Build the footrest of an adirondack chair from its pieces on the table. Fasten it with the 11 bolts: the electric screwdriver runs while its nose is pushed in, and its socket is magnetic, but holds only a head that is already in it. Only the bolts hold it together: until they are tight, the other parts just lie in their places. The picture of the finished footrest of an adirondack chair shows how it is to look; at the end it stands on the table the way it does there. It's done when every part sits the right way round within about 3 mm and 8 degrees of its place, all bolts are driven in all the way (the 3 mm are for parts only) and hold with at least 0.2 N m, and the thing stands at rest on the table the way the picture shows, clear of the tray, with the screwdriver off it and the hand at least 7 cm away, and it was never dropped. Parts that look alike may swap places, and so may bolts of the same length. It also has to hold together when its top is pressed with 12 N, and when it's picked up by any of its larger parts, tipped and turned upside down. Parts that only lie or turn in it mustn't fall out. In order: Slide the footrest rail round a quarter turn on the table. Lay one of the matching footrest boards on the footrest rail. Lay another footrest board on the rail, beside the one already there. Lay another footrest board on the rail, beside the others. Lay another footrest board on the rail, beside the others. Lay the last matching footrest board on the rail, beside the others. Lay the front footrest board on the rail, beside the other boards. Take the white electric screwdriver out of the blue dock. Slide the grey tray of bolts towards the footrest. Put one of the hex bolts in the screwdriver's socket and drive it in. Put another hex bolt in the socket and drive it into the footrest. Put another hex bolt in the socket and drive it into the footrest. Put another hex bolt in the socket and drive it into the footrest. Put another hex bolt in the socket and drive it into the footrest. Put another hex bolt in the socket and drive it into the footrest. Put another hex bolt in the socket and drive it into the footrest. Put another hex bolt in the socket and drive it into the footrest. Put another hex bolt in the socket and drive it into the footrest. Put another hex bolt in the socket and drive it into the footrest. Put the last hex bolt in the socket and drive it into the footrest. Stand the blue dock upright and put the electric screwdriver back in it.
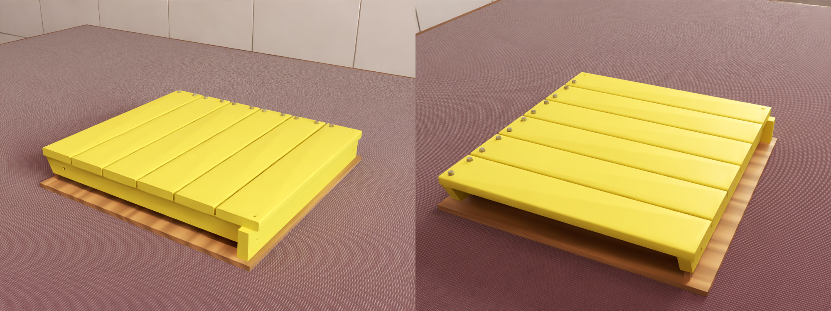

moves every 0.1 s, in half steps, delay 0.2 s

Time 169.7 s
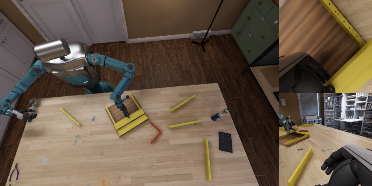C563 R260750336554573542566494425036t515521625i521573625m504572625e212744399 L459771330547536420519407469005t515466624i521446625m503446625e464729424

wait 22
Lm501506498
hold
hold
Lm501506497
hold
hold
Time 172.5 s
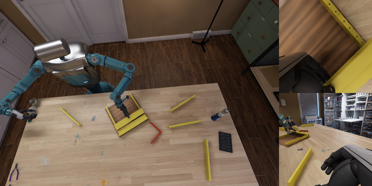C563 R260750336554573542566494425036t515521625i521573625m504572625e212744399 L459771330547536420519407469005t515466624i521446625m504445626e464729424

hold
hold
hold
hold
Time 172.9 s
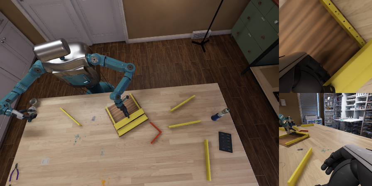C563 R260750336554573542566494425036t515521625i521573625m504572625e212744399 L459771330547536420519407469005t515466624i521446625m504445625e464729424

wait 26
Lt501482494
hold
hold
hold
hold
hold
hold
hold
hold
hold
hold
L500502500
L502506501501502498500
L502514501
L502520501501504498500e501496503
L502520501
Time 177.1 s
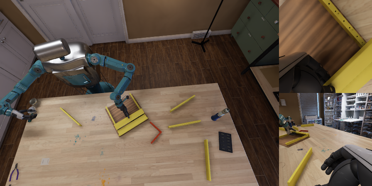C563 R260750336554573542566494425036t515521625i521573625m504572625e212744399 L459773330547536419518407469005t515466624i521446625m504445625e464729424

L502516501
L500516500
L498514499
L497512501
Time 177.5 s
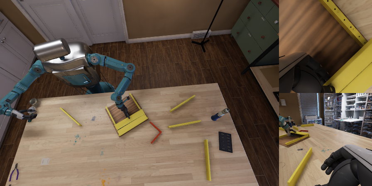C563 R260750336554573542566494425036t515521625i521573625m504572625e212744399 L459777330546536419517407468005t515466624i521446625m504445625e464729424

L499514502
L499512502
R500500500 L500510500m500507496
hold
